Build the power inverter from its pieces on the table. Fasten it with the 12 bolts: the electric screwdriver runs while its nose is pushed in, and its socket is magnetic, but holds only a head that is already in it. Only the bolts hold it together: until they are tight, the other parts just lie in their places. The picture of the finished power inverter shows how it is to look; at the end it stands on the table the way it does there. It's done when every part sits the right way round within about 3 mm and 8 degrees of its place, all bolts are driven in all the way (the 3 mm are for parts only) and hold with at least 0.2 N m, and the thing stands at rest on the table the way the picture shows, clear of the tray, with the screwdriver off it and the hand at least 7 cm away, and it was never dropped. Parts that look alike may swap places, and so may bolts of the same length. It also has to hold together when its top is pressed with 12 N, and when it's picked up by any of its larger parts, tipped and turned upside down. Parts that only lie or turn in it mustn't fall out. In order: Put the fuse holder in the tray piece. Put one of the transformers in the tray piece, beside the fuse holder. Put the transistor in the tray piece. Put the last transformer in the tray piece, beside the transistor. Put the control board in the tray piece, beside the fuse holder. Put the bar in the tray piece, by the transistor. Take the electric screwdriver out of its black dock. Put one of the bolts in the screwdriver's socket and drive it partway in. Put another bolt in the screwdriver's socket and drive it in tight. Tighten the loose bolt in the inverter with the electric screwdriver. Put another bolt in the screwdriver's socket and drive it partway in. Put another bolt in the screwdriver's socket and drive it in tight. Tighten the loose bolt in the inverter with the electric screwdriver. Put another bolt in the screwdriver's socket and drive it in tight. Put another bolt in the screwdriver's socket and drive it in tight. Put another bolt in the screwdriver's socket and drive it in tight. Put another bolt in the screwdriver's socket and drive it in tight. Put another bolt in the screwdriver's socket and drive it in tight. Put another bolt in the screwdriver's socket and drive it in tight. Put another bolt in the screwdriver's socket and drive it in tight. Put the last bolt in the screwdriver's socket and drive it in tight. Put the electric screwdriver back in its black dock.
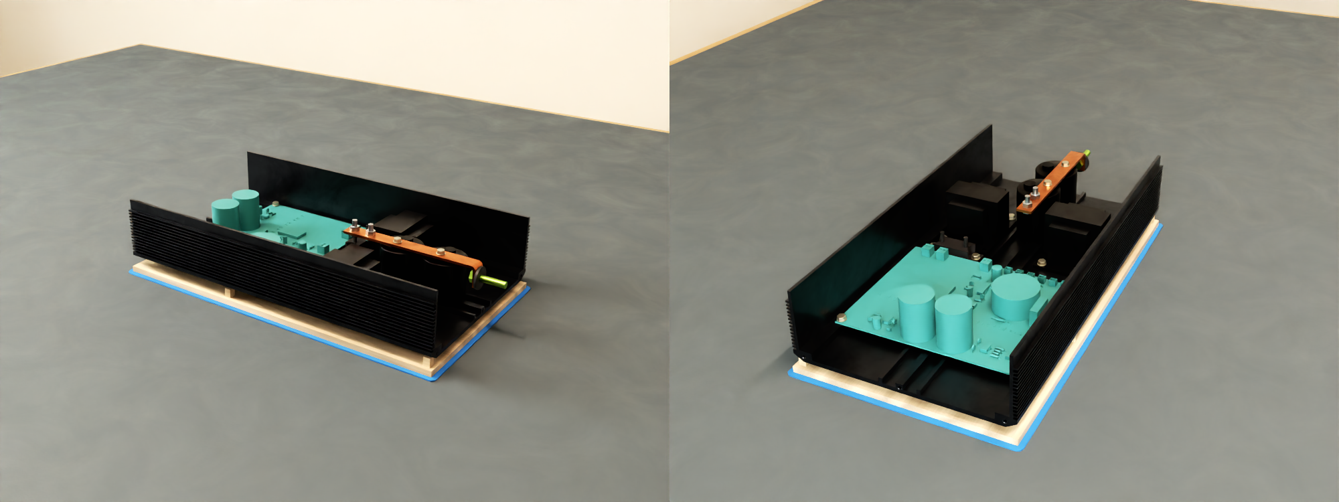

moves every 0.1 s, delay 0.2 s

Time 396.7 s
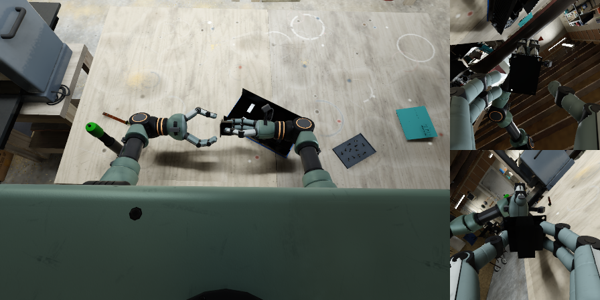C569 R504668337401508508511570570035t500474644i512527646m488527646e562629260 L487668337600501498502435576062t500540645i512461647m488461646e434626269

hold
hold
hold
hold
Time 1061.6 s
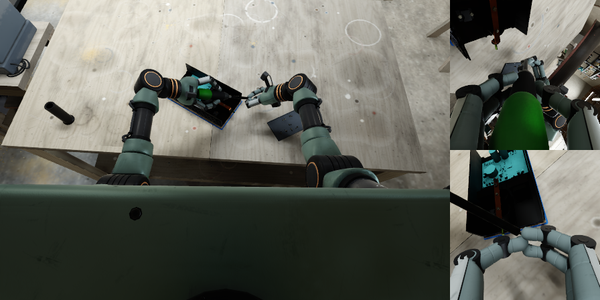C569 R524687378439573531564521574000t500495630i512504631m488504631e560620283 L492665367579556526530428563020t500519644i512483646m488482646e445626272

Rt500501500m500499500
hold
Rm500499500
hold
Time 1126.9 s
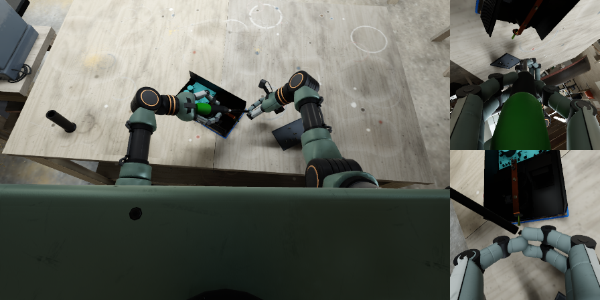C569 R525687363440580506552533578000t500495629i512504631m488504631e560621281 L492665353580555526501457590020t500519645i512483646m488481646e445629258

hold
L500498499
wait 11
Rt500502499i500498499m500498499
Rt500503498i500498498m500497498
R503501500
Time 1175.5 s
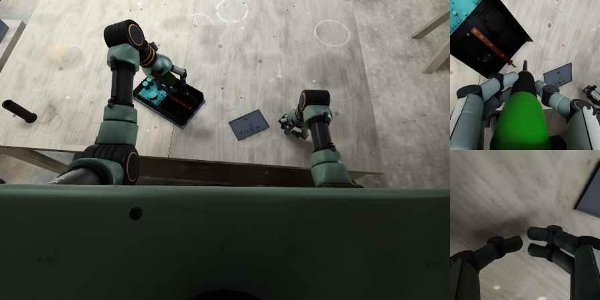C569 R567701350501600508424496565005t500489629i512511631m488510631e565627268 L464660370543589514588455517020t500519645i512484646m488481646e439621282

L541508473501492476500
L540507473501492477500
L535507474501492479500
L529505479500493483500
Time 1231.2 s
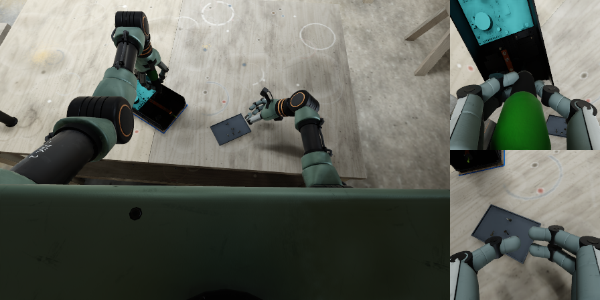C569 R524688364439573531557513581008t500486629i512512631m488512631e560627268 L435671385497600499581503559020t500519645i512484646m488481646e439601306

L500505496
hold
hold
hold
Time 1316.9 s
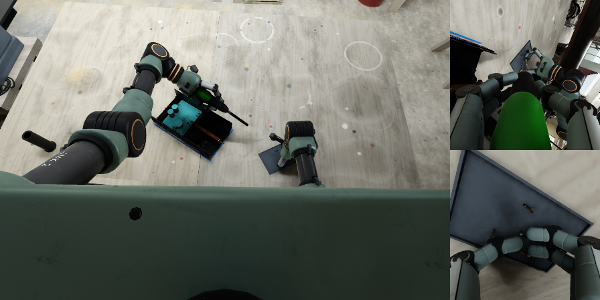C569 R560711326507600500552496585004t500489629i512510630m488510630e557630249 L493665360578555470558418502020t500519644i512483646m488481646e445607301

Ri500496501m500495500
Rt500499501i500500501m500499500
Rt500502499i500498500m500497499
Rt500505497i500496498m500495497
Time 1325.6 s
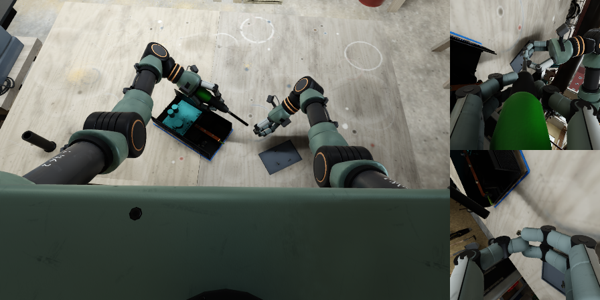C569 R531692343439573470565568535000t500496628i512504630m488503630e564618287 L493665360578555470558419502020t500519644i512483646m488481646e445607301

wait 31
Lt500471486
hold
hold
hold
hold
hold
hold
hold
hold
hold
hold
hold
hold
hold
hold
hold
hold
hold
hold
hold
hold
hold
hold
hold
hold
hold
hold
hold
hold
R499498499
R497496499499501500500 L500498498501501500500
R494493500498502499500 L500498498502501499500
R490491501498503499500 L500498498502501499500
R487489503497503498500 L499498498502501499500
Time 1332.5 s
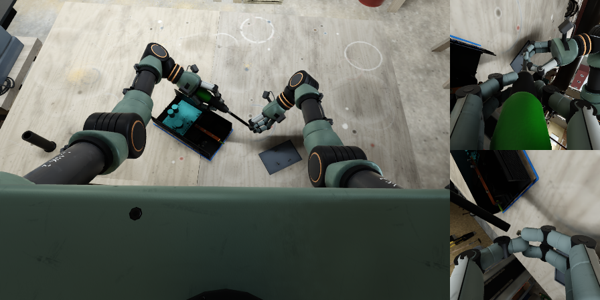C569 R525688345440574469568568528000t500496628i512504630m488503630e561618287 L493666359578555471557418498020t500519645i512483646m488481646e445608300

hold
hold
hold
hold
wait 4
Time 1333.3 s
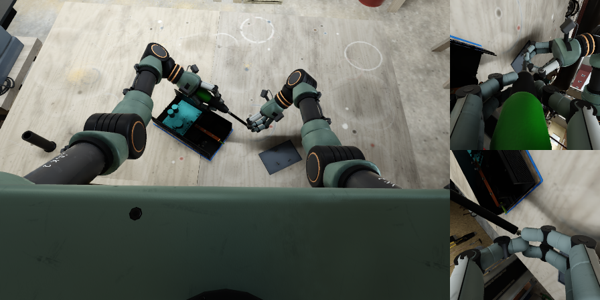C569 R524687345439573469568568528000t500496628i512504630m488503630e560618287 L493666359578555471557418498020t500519645i512483646m488481646e445608300

hold
hold
hold
Lm500528485
hold
hold
hold
hold
Lm500528486
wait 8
R499499499
R498498499
R498498499
R498498498
hold
hold
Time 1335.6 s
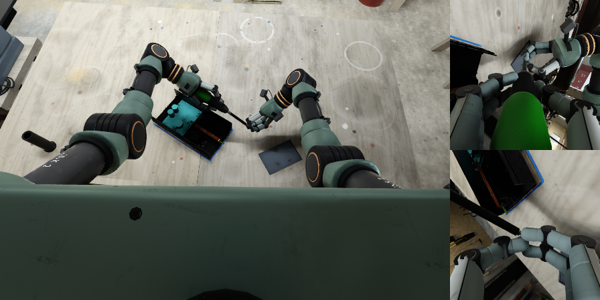C569 R524687345439573469568568528000t500496628i512504630m488503630e559618287 L493666359578555471557418498020t500519645i512483646m488481646e445608300

R500499498
hold
R500498499
hold
R500498499
R500497500
hold
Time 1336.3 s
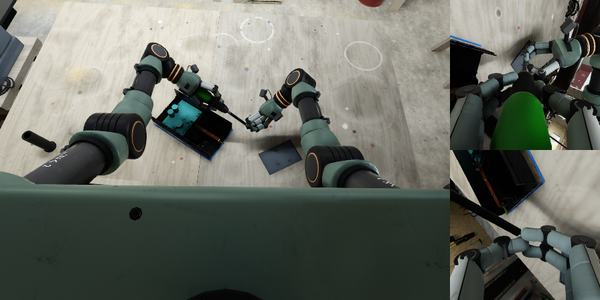C569 R523687345439573469568568528000t500496628i512504630m488503630e559618287 L493665359578555471557418498020t500519645i512483646m488481646e445608300

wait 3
R499498499
hold
Ri500496498
R499498499
hold
L501498498
hold
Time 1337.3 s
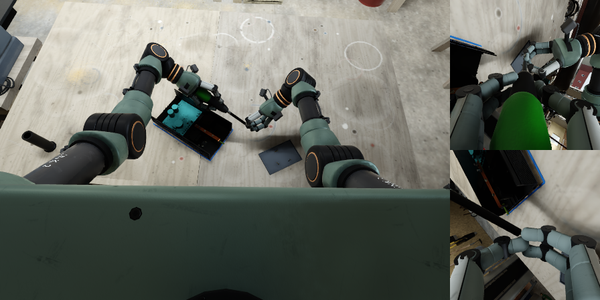C569 R523686346439573469568568528000t500496629i512504630m488503630e559618287 L493665359578555471557418498020t500519645i512483646m488481646e444608300

hold
Rt500503498i500497498m500497498
Rt500502499i500498499m500498499
Rt500501499m500499499
R500499498t500501500i500499500
R501500498m500499500
R502500498t500501500m500499500
R503500498t500499500
R503501498i500499500m500499499
R502501497i500500499
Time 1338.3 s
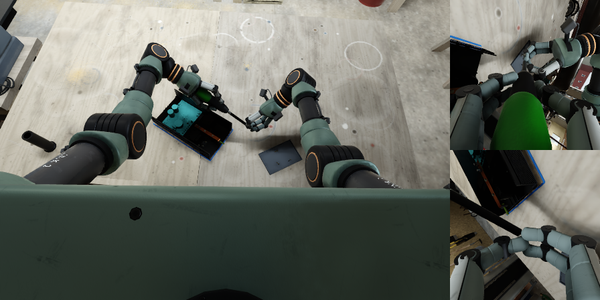C569 R524686346439573469568568528000t500495629i512504630m488504631e559618287 L493666359578555471557418498020t500519645i512483646m488481646e445608300

Rt500501500
hold
Rm500499500
Ri500499500
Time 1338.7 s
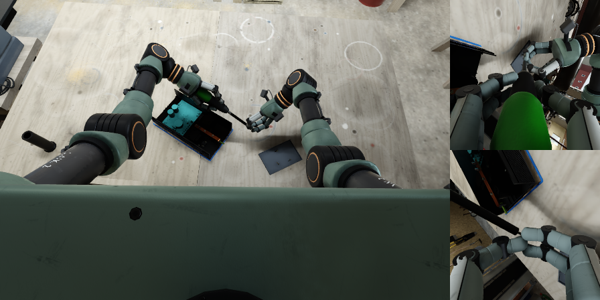C569 R524687345439573469568568528000t500495629i512505630m488504630e560618287 L493666359578555471557418498020t500519645i512483646m488481646e445608300

hold
hold
hold
hold
hold
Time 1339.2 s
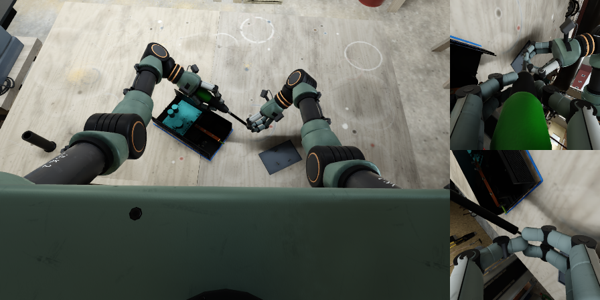C569 R524687345439573469568568528000t500495629i512504631m488504631e560618287 L493665359578555471557418498020t500519645i512483646m488481646e445608300

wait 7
Rt500499500i500501500m500501500 L498497499
Rt500496500i500504500m500504500 L497496500
Rt500493500i500507500m500508500 L494493501
Rt500493500i500507500m500508500 L490489502501501501500
L485482506503502505500
R500499499 L480476511505502510500
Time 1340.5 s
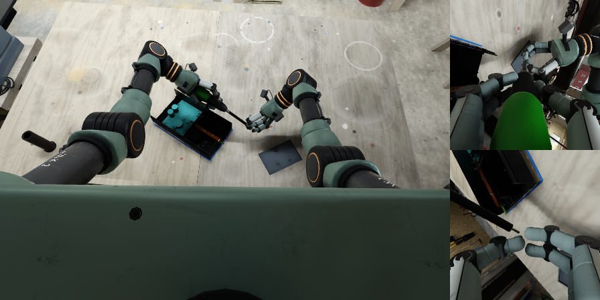C569 R524687345439573469568568528004t500489629i512510630m488510631e560618287 L490663360578556471557418497020t500519645i512483646m488481646e443607300

L476473515507503515500
R500499498 L474472518509504519500
L475475519510503520500
L475479519510502521500
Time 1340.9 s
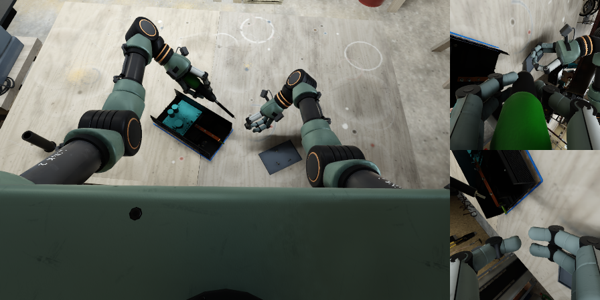C569 R524687345439573469568568528008t500487629i512512631m488513631e560618287 L480653367563573474573433486020t500519645i512483646m488481646e443606302

L474485519510502521500
L473489520510501521500
L472495520511500521500
L473500520511499521500
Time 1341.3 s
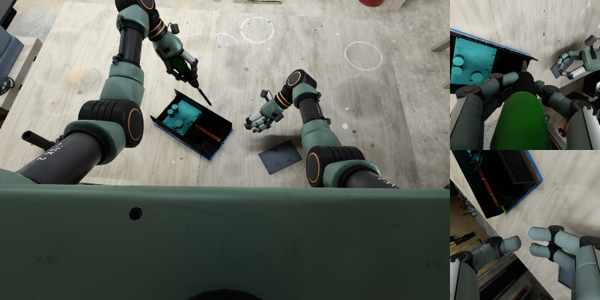C569 R524687345439573469568568528008t500487629i512512631m488513631e560618287 L467647377536592485589462476020t500519645i512483646m488481646e445602305

L476505518510499520500
L479509515509499517500
L485509510507499513500
L490506505505499508500
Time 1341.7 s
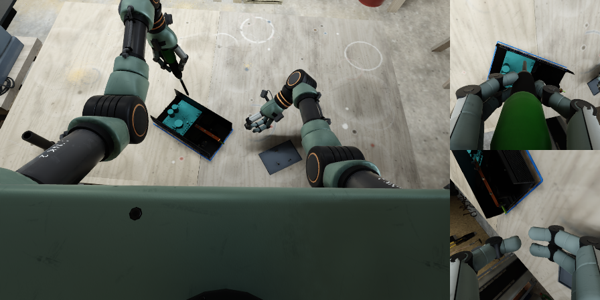C569 R524687345439573469568568528008t500487629i512512631m488513631e560618287 L456650386508600500596492474020t500519645i512483646m488481646e448601306

L495503501503499504500
hold
hold
Lt500470485
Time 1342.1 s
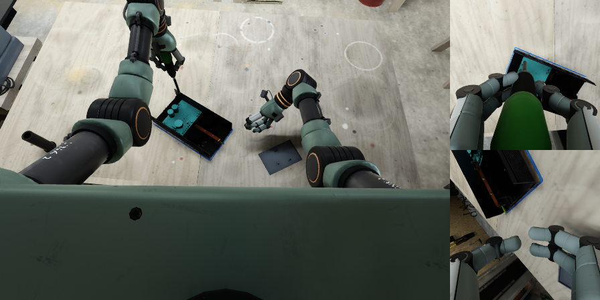C569 R524687345439573469568568528008t500487629i512512631m488513631e560618287 L453652388500600504597501476020t500519645i512483646m488481646e449602305

hold
hold
hold
hold
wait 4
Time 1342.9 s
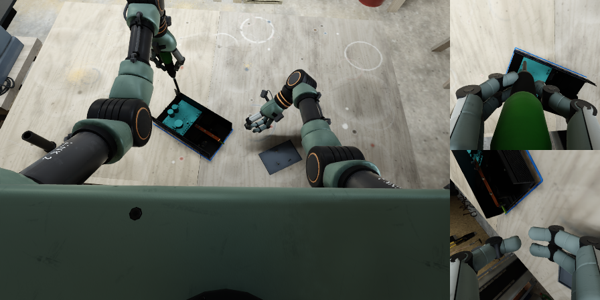C569 R524687345439573469568568528008t500487629i512512631m488513631e560618287 L453652387500600504597501476020t500519645i512483646m488481646e449602305

hold
hold
hold
hold
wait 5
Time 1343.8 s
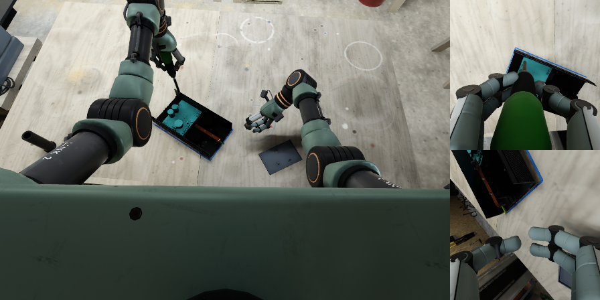C569 R524687345439573469568568528008t500487629i512512631m488513631e560618287 L453652388500600504597501476020t500519645i512483646m488481646e449602305

hold
hold
hold
hold
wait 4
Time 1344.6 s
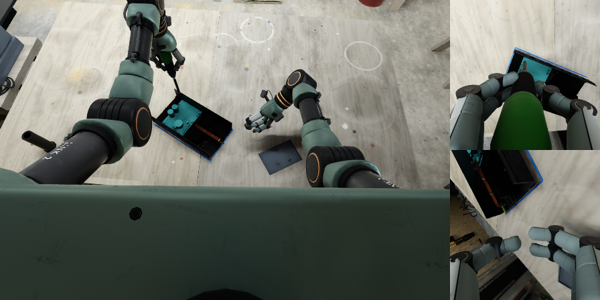C569 R524687345439573469568568528008t500487629i512512631m488513631e560618287 L453652388500600504597501476020t500519645i512483646m488481646e449602305

hold
hold
hold
hold
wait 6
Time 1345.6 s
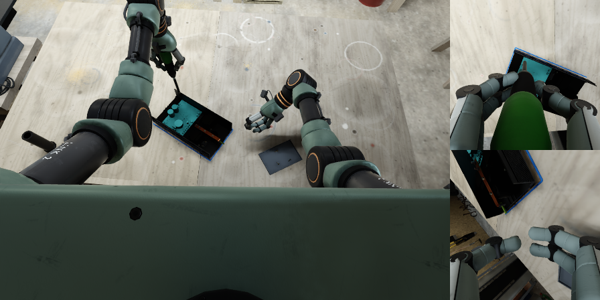C569 R524687345439573469568568528008t500487629i512512631m488513631e560618287 L453652388500600504597501476020t500519645i512483646m488481646e449602305

hold
hold
hold
hold
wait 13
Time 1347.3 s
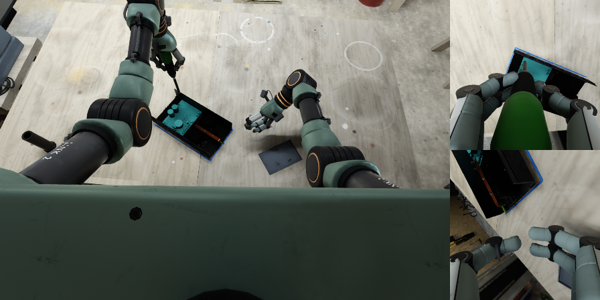C569 R524687345439573469568568528008t500487629i512512631m488513631e560618287 L453652388500600504597501476020t500519645i512483646m488481646e449602305

hold
hold
hold
hold
hold
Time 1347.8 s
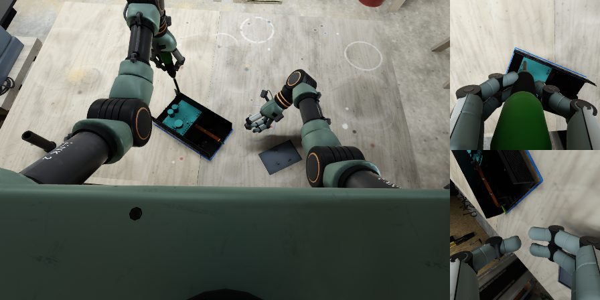C569 R524687345439573469568568528008t500487629i512512631m488513631e560618287 L453652388500600504597501476020t500519645i512483646m488481646e449602305

hold
hold
hold
hold
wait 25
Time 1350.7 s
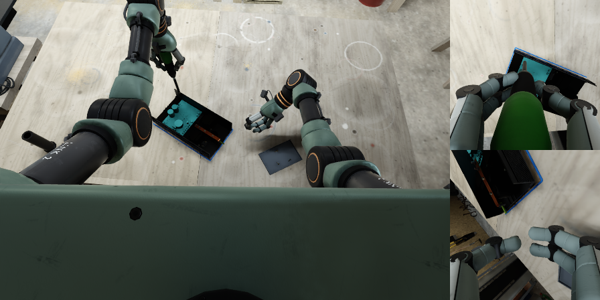C569 R524687345439573469568568528008t500487629i512512631m488513631e560618287 L453652388500600504597501476020t500519645i512483646m488481646e449602305

hold
hold
hold
hold
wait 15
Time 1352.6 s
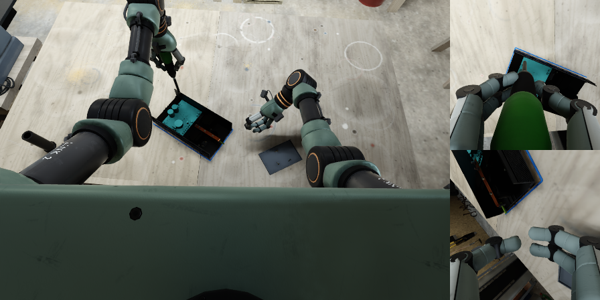C569 R524687345439573469568568528008t500487629i512512631m488513631e560618287 L453652388500600504597501476020t500519645i512483646m488481646e449602305

hold
hold
hold
hold
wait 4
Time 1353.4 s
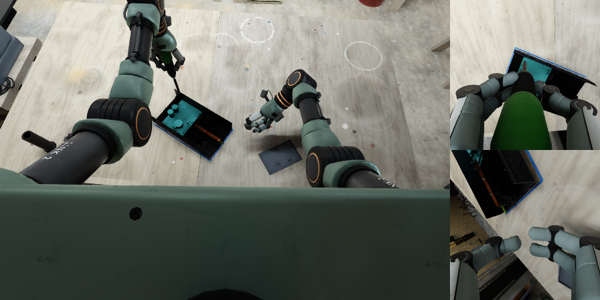C569 R524687345439573469568568528008t500487629i512512631m488513631e560618287 L453652388500600504597501476020t500519645i512483646m488481646e449602305

hold
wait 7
L500498498
L500502498
L500507499
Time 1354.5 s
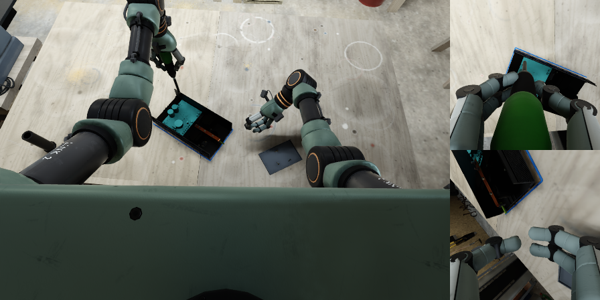C569 R524687345439573469568568528008t500487629i512512631m488513631e560618287 L453652387500600504597501476020t500519645i512483646m488481646e449602305

L500513499
L500516500
L500519500
L501517500
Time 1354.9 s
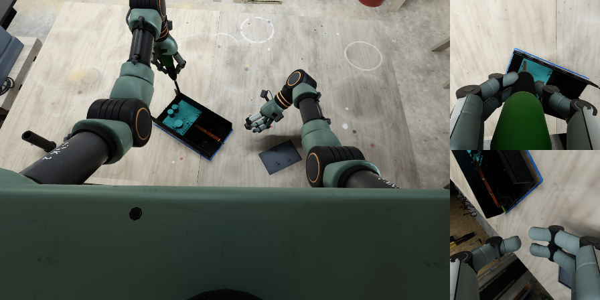C569 R524687345439573469568568528008t500487629i512512631m488513631e560618287 L453658388500600504597501475020t500519645i512483646m488481646e448602305

L501513500m500527487
L500508499
L500504498
L500502498
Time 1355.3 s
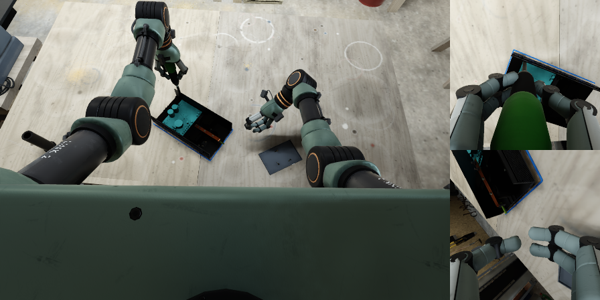C569 R524687345439573469568568528008t500487629i512512631m488513631e560618287 L453665389500600504597501476020t500519645i512483646m488481646e448601306

hold
hold
L500497498
hold
hold
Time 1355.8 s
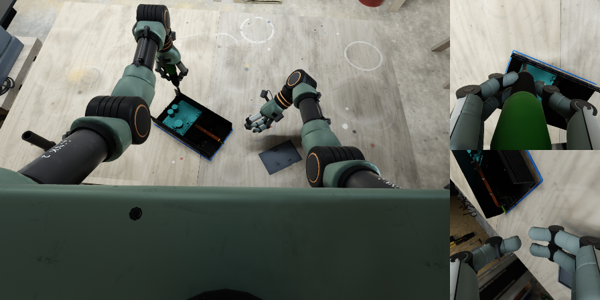C569 R524687345439573469568568528008t500487629i512512631m488513631e560618287 L453666388500600504597501476020t500519645i512483646m488481646e448601306

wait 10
Li500523490
hold
hold
Lt500470484
hold
hold
hold
hold
hold
hold
hold
hold
L500498498
L499499498
hold
L500500498
L500500498
hold
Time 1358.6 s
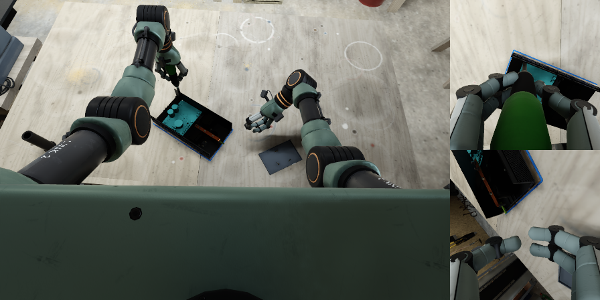C569 R524687345439573469568568528008t500487629i512512631m488513631e560618287 L453667388500600504597501476020t500519645i512483646m488481646e448601305

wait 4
L500498498
L500499498
L500500498
L500501498
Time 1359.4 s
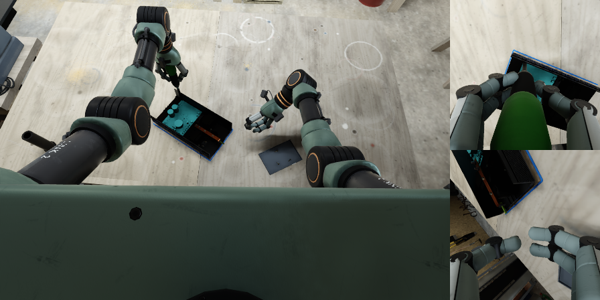C569 R524687345439573469568568528008t500487629i512512631m488513631e560618287 L453668388500600504597501476020t500519645i512483646m488481646e448601305

L500501498
L500501498
hold
hold
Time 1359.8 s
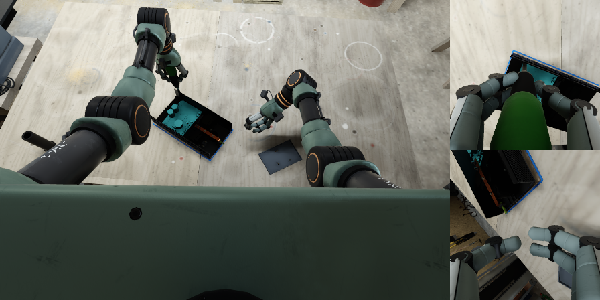C569 R524687345439573469568568528008t500487629i512512631m488513631e560618287 L453668389500600504597501476020t500519645i512483646m488481646e448601306

R500499500
hold
hold
hold
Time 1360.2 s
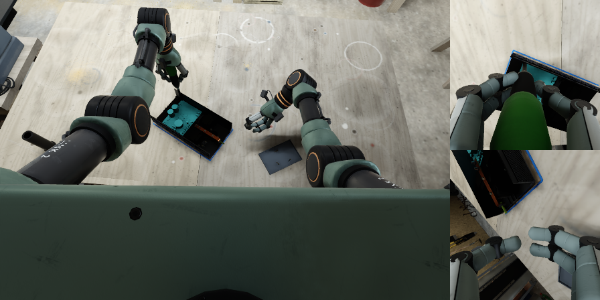C569 R524687346439573469568568528008t500487629i512512631m488513631e560618287 L453668389500600504597501476020t500519645i512483646m488481646e448601306

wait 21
L499502498
hold
L499503498
hold
L500503498
hold
